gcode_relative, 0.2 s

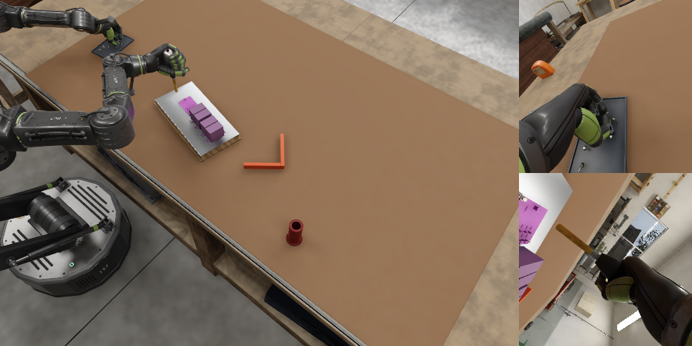R 570 -380 969, 41 -91 -11, 90 42 -10, 0, tips 36 65 103, 20 36 70, 5 35 70, -9 31 66, -21 29 63. L 644 138 758, 15 -15 -98, -83 -56 -4, 0, tips 18 -38 105, 19 -59 108, 6 -43 74, -10 -40 66, -21 -39 60. Base. Camera -36 -1171 1863, 42 35 -84, 64 -77 0

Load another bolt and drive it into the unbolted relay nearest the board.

T1 M100 (thumb) 0.5 0.4 -1.3
T2 G91 G1 X0.0 Y0.0 Z0.0 A0.0 B0.0 C0.0 S0.3
T2 M100 (thumb) -0.5 -5.4 -0.7
T2 M100 (index) 0.0 4.9 0.1
